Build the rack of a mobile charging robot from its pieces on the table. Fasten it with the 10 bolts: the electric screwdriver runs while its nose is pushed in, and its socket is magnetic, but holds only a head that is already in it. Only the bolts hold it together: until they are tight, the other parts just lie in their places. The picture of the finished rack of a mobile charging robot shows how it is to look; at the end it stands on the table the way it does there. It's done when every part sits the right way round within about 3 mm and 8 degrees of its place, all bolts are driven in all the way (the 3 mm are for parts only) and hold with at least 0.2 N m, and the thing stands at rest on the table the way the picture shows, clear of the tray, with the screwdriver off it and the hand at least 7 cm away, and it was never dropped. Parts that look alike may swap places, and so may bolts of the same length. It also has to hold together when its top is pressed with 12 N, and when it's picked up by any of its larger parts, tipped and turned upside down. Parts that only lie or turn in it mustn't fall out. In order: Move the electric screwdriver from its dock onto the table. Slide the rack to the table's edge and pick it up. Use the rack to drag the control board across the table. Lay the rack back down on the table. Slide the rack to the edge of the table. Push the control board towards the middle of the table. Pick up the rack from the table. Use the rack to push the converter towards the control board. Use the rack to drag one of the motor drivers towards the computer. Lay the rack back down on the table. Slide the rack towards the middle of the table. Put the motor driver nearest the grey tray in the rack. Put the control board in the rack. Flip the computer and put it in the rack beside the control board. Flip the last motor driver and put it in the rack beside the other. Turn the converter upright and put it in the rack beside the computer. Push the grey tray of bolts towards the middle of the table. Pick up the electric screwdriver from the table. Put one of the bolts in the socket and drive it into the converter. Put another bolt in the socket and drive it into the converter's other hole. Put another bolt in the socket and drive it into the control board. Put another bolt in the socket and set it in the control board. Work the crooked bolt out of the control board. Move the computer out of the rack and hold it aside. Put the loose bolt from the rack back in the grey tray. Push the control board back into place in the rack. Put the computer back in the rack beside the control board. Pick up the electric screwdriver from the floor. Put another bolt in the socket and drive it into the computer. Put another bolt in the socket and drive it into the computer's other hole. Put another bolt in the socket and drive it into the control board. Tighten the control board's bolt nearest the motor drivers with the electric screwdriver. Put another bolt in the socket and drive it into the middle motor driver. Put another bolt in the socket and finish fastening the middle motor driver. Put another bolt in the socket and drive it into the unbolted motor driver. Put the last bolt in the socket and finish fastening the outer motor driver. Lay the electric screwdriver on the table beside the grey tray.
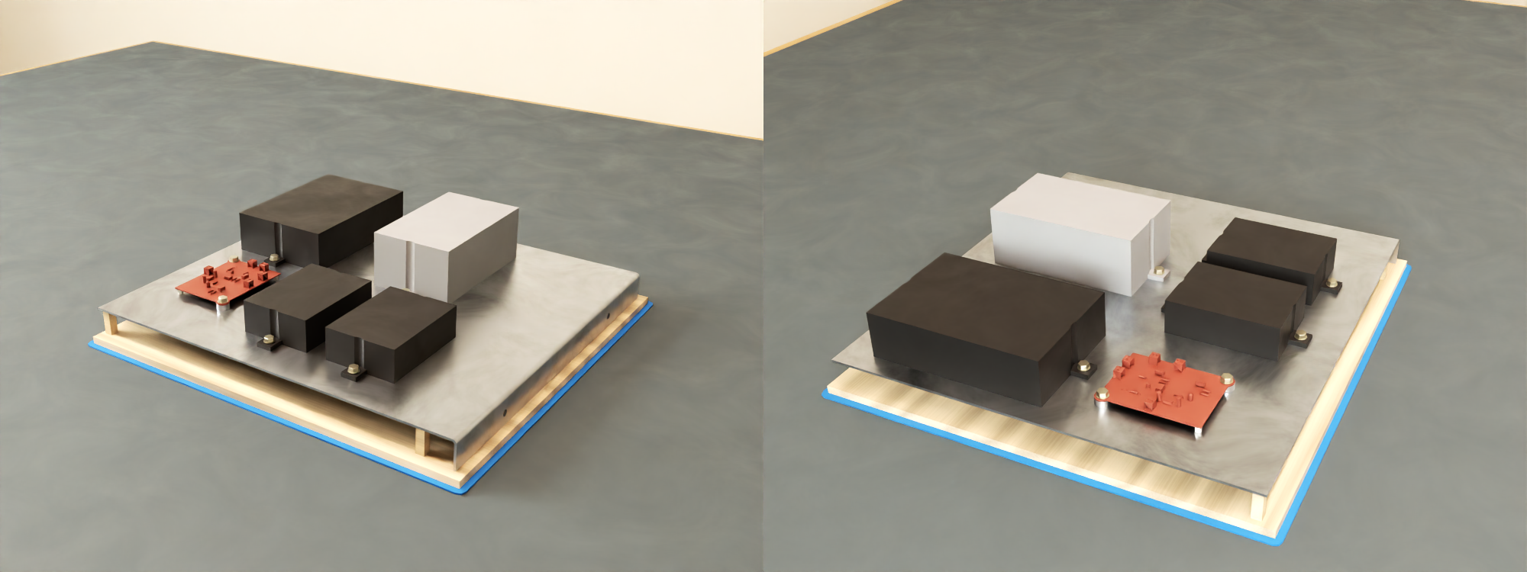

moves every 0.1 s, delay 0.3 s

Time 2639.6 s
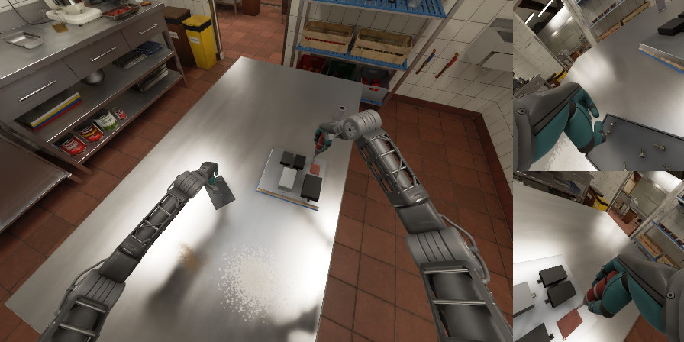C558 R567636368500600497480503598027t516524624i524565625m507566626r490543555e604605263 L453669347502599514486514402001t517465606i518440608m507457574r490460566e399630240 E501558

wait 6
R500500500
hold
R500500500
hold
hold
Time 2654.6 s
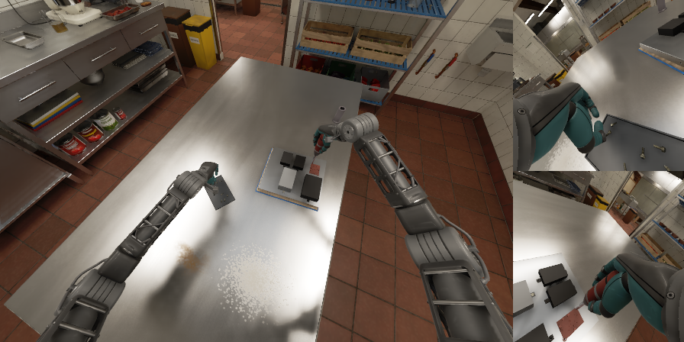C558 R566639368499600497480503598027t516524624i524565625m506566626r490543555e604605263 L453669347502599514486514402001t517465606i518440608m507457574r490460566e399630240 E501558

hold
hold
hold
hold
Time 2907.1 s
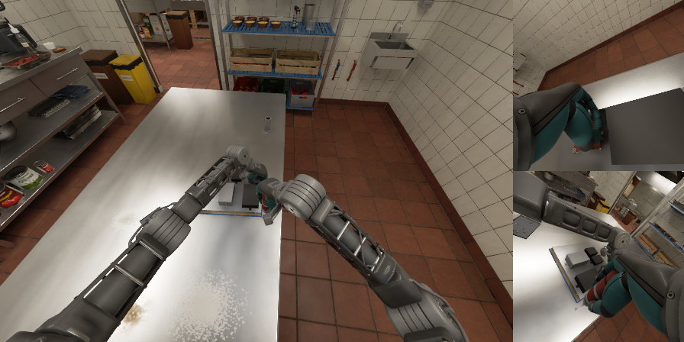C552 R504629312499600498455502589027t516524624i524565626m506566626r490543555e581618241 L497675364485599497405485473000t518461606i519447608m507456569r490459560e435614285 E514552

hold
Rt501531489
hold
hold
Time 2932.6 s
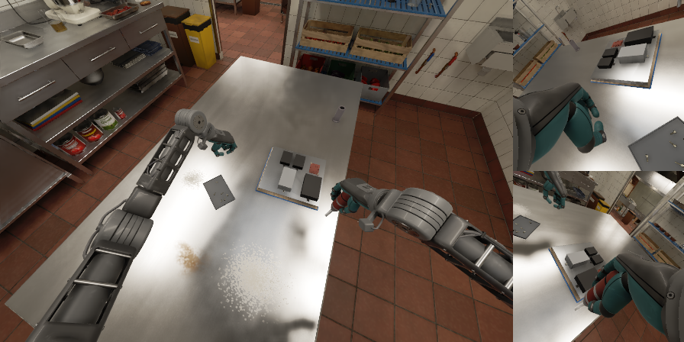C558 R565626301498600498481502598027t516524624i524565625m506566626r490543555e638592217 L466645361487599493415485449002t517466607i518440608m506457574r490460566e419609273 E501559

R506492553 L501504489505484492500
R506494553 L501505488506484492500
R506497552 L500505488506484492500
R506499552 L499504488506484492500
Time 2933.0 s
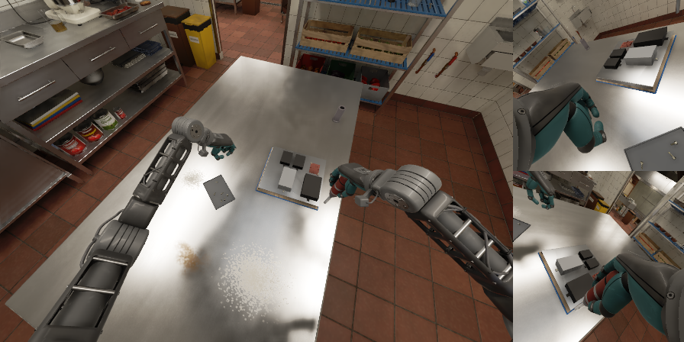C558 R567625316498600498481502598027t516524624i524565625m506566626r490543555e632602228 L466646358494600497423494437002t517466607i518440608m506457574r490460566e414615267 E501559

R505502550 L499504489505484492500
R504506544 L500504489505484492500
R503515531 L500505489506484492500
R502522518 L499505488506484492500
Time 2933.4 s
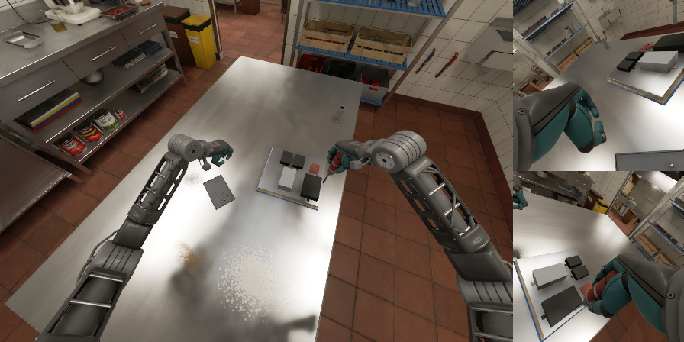C558 R569624337498600497480502598027t516524624i524565625m506566626r490543555e622606243 L467648354505600506439508421002t517466607i518440608m506457574r490460566e409624256 E501559

R502523510 L499505488505484492500
R501519506 L499504489505484492500
R501510504501500500500 L499504490506484492500
L498505489505484494500
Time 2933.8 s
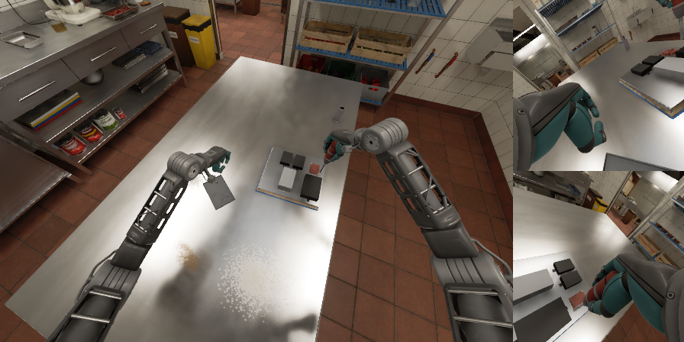C558 R570630351498600497480502598027t516524624i524565625m506566626r490543555e615607251 L467649349514598516460520410002t517466607i518440608m506457574r490460566e408632245 E501559

L498506487500483497500
L498506487496483500500
L498506488494482501500
L497505488494482502500
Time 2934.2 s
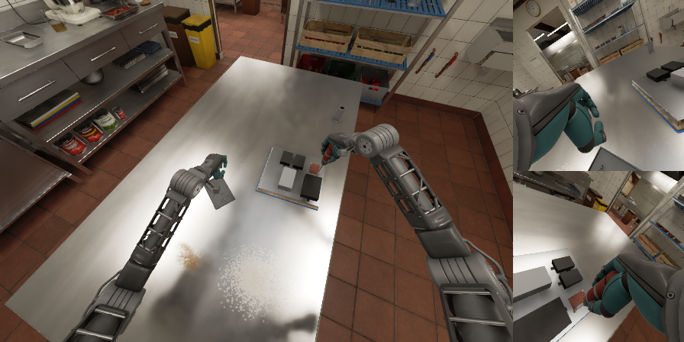C558 R571635353498600498480502598027t516524624i524565625m506566626r490543555e614609251 L466651345520594527484530406002t517466607i518440608m506457574r490460566e411639233 E501559

L496505487493482502500
L495505487493483502500e516504498
L495505488493483501500e508501503
L494505489493483501500e501498507
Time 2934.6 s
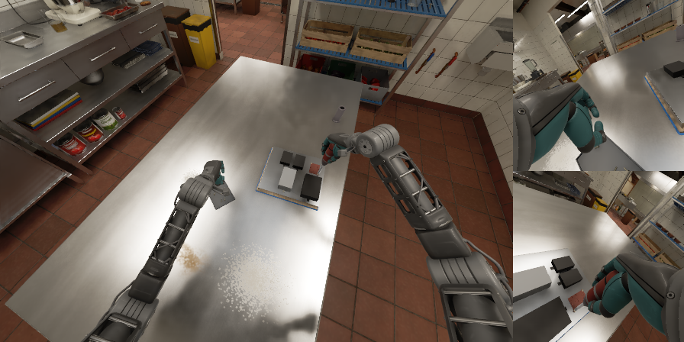C558 R571635353498600498480501598027t516524624i524565625m506566626r490543555e614609250 L465653340513596524509523403002t517466607i518440608m506457574r490460566e420644228 E501559

L493505490493482502500e498496511
L494506491493482502500e501496511
L495506491493482502500e506497510
L496506492493483501500e506497511
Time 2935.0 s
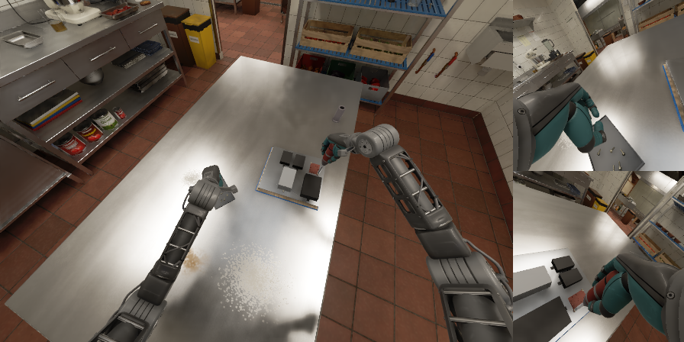C558 R571635353498600498481501598027t516524624i524565625m506566626r490543555e614609250 L462656334507598517532514406002t517466607i518440608m506457574r490460566e424644229 E501559

L496507493493483501500e505496513
L495509494494484502500
L495515493495487502500
Rt502531489 L497521493496492501500
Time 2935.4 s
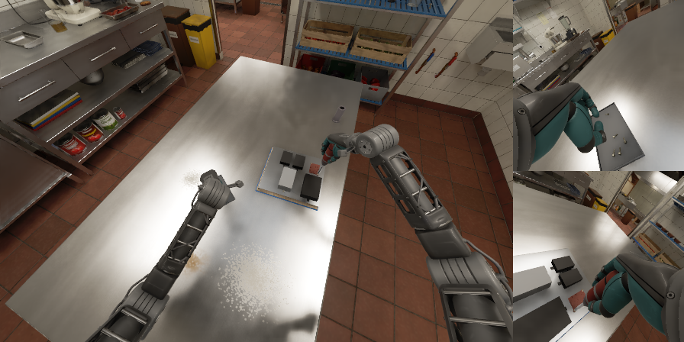C558 R571635352498600498481501598027t516524624i524565625m506566626r490543555e614609250 L460658330502600509555507417002t517466607i518440608m506457574r490460566e425643233 E501559

L499524495498496500500
L500520500
L500511501
hold
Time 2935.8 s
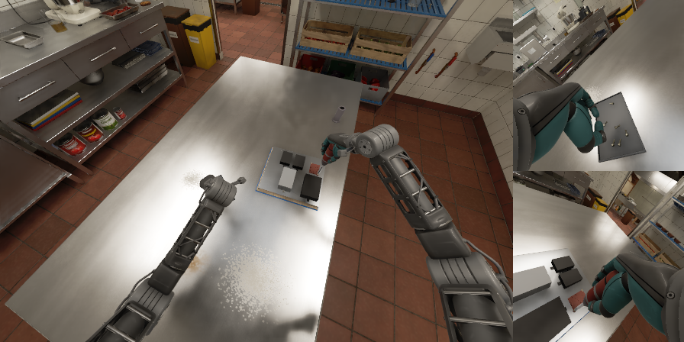C558 R571635352498600498481501598027t516524624i524565625m506566626r490543555e614609250 L458664327499600501569502428002t517466607i518440608m506457574r490460566e428643234 E501559

hold
R500499500
hold
hold
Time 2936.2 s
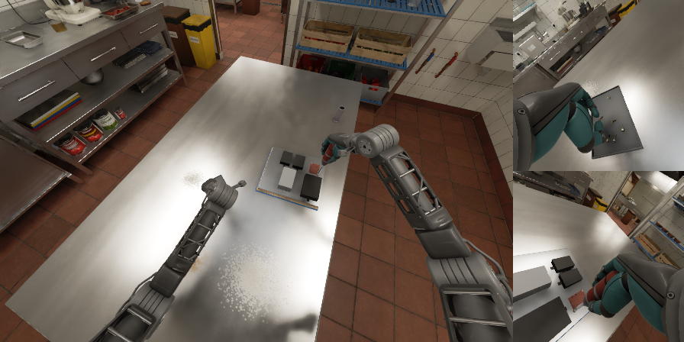C558 R571635353498600498481501598027t516524624i524565625m506566626r490543555e614609250 L458670327499600501570502429002t517466607i518440608m506457574r490460566e428644233 E501559

hold
hold
hold
hold
hold
hold
hold
hold
hold
hold
hold
hold
hold
hold
hold
hold
hold
hold
hold
hold
hold
hold
hold
hold
hold
hold
hold
hold
hold
hold
hold
hold
hold
hold
hold
hold
hold
hold
hold
hold
hold
hold
hold
hold
hold
hold
hold
hold
hold
hold
hold
Rt502531489
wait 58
Rt503531489
hold
hold
hold
hold
hold
hold
hold
hold
hold
hold
hold
hold
hold
hold
hold
hold
hold
hold
hold
hold
hold
hold
hold
R500501500
R501505500
R501505500
hold
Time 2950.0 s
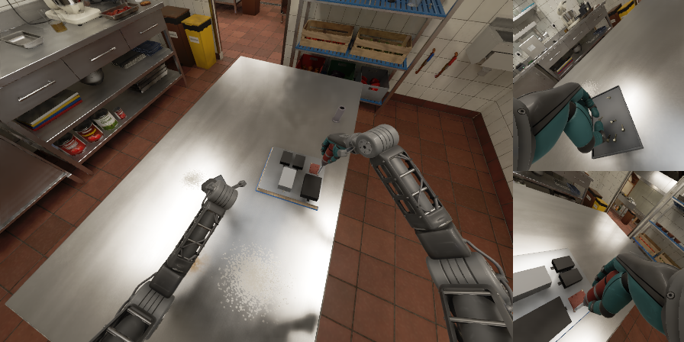C558 R571635352498600498480501598027t515524624i524565625m506566626r490543555e614609250 L458670327499600501570502429002t517466607i518440608m506457574r490460566e428644233 E501559

R500499501501500500500i498486495
hold
hold
hold
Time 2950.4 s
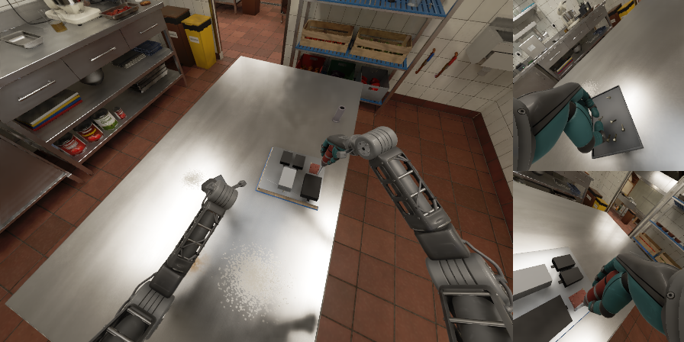C558 R571637352498600498481501598027t515524624i524565625m506566626r490543555e614610250 L458670327499600501570502429002t517466607i518440608m506457574r490460566e428644233 E501559

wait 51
R500500500
R500502500
R500504500t504532488
R500506500
R500506500
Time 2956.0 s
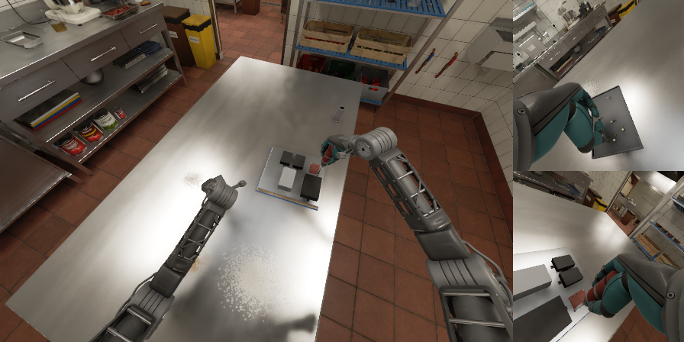C558 R571637352498600499481501598027t515524624i524565625m506566626r490543555e614610250 L458670327499600501570502429002t517466607i518440608m506457574r490460566e428644233 E501559

R499505500
R498505499
L500500500
R499505499
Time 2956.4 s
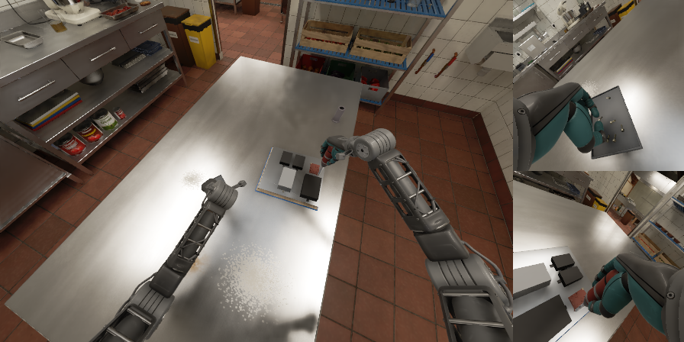C558 R571638353499600499481501598026t516524624i524565625m506566626r490543555e614610249 L458670327499600501570502429002t517466607i518440608m506457574r490460566e428644233 E501559

R499505499
hold
R498506499
hold
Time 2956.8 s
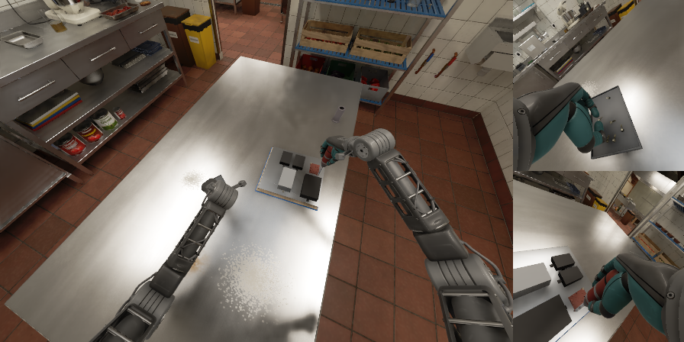C558 R571638353499600499481501598026t516524624i524564625m506566626r490543555e614610249 L458670327499600501570502429002t517466607i518440608m506457574r490460566e428644233 E501559

Rm499485494
hold
R499506499
hold
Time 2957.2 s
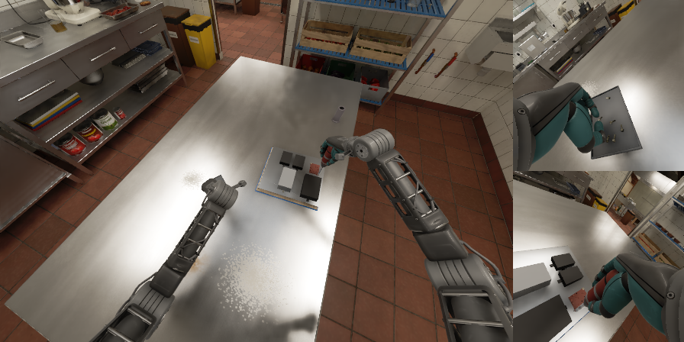C558 R571639353499600499481501598026t516524624i524564625m506566626r490543555e614610249 L458670327499600501570502429002t517466607i518440608m506457574r490460566e428644233 E501559

hold
hold
hold
Rt503532489
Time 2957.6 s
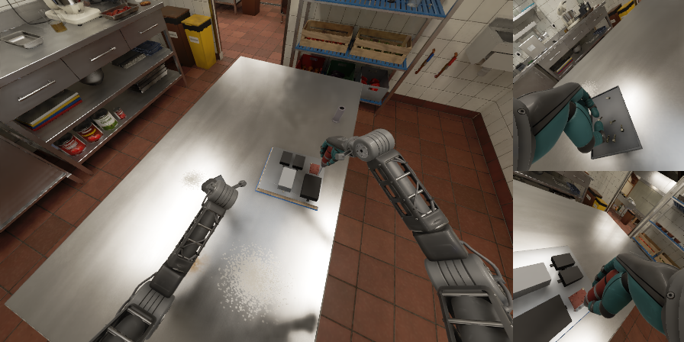C558 R571639353499600499481501598026t516524624i524564625m506566626r490543555e614610249 L458670327499600501570502429002t517466607i518440608m506457574r490460566e428644233 E501559

hold
hold
hold
hold
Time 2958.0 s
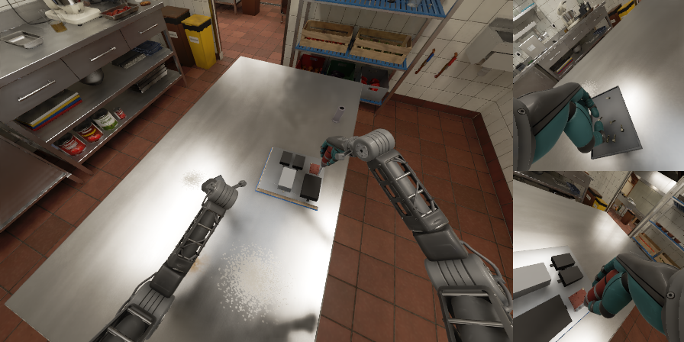C558 R571639353499600499481501598026t516524624i524564625m506566626r490543555e614610249 L458670327499600501570502429002t517466607i518440608m506457574r490460566e428644233 E501559

hold
R499506499
hold
hold
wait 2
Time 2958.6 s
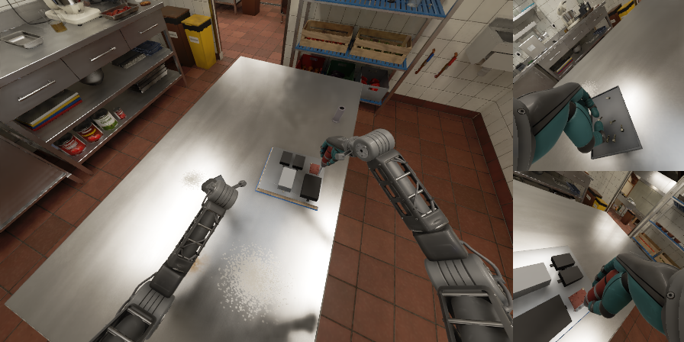C558 R571639353499600499481501598026t516524624i524564625m506566626r490543555e614610249 L458670327499600501570502429002t517466607i518440608m506457574r490460566e428644233 E501559

hold
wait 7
Re484521497
hold
R498507498t502532489
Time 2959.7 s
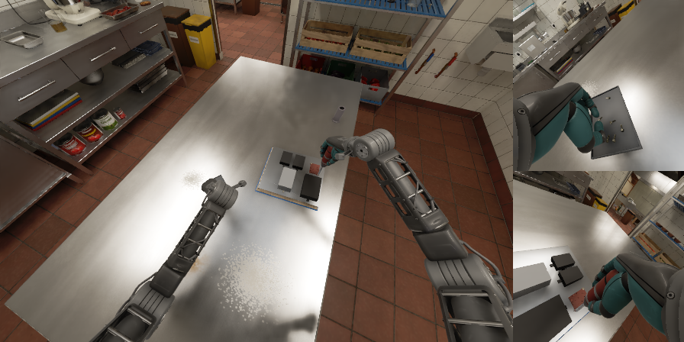C558 R571639353499600499481501598026t516524624i524564625m506566626r490543555e614610249 L458670327499600501570502429002t517466607i518440608m506457574r490460566e428644233 E501559

hold
R499504499
R499502499
R499501499
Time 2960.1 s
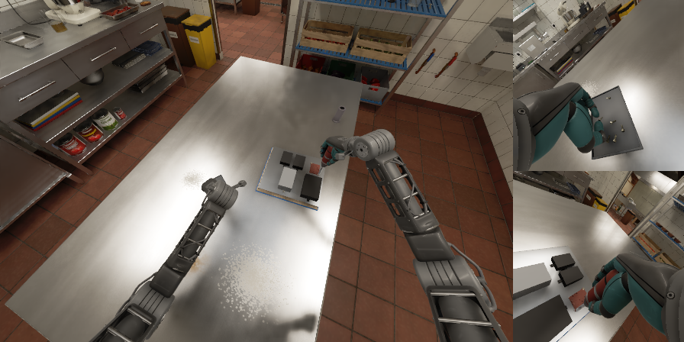C558 R571639353499600499481501598026t515524624i524564625m506566626r490543555e610615249 L458670327499600501570502429002t517466607i518440608m506457574r490460566e428644233 E501559

R499500499
hold
R499501499
hold
